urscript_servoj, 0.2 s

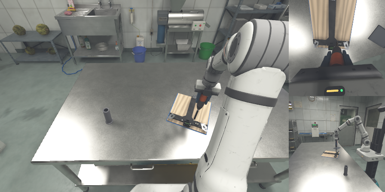R joints 18 23 106 0 51 -3, 539 -156 193, 0 0 -100, -27 -96 0, 36. Torso joints 455. Base. Head 0 43. Camera 7 150 731, 73 1 -69, 1 -100 0
servoj([0.3159, 0.4026, 1.8440, 0.0010, 0.8974, -0.0455])
rq_move(172)
set_torso([0.455])
set_base([0.000, 0.000, 0.0000])
set_head([0.0082, 0.7555])

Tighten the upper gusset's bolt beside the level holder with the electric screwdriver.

servoj([0.3156, 0.4078, 1.8544, -0.0031, 0.8820, -0.0432])
rq_move(255)
